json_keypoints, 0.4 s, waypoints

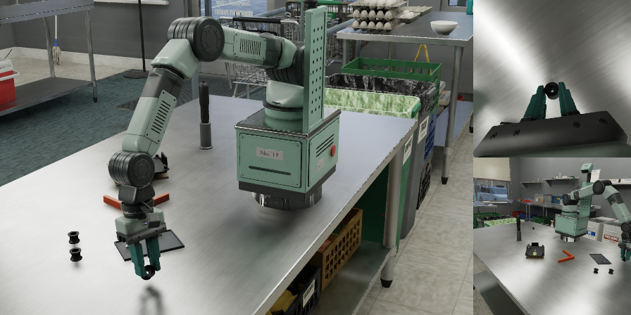R 89 549 36, -13 5 -99, 37 93 0, 27. Camera -629 1469 713, 44 -83 -35, -88 -47 -2
{"arm": {"points": [105.2, 542.9, 154.6, 80.2, 527.3, 36.0, 97.8, 570.8, 35.8]}}

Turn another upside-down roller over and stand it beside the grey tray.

{"arm": {"points": [73.5, 533.4, 153.7, 82.6, 506.5, 35.2, 98.5, 545.7, 35.1]}}
